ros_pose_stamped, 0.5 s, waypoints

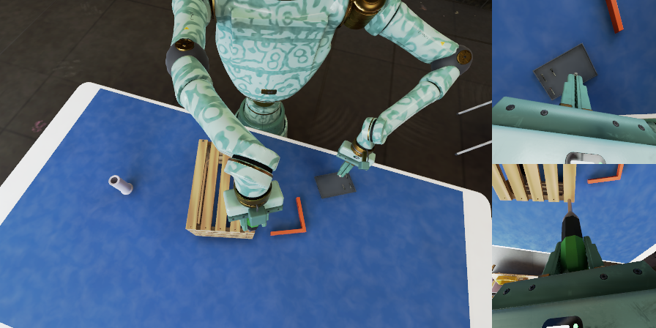R 674 -54 360, 29 7 -95, -25 97 -1, 34. L 435 281 105, 30 -16 -94, -46 -89 0, 2. Base. Camera 766 -79 910, -40 0 -92, -4 100 2
right_pose: {position: {x: 0.6738, y: -0.0538, z: 0.3596}, orientation: {x: -0.126, y: 0.981, z: 0.016, w: 0.149}}
right_gripper: {position: 0.0340}
left_pose: {position: {x: 0.4350, y: 0.2814, z: 0.1049}, orientation: {x: 0.957, y: -0.232, z: 0.168, w: 0.042}}
left_gripper: {position: 0.0016}
base: {forward: 0.0000, left: 0.0000, turn_left: 0.000}

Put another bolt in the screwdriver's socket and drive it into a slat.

right_pose: {position: {x: 0.6740, y: -0.0537, z: 0.3560}, orientation: {x: -0.126, y: 0.981, z: 0.016, w: 0.147}}
right_gripper: {position: 0.0240}
left_pose: {position: {x: 0.4433, y: 0.2651, z: 0.1355}, orientation: {x: 0.889, y: -0.384, z: 0.229, w: 0.100}}
left_gripper: {position: 0.0002}
base: {forward: 0.0000, left: 0.0002, turn_left: 0.000}
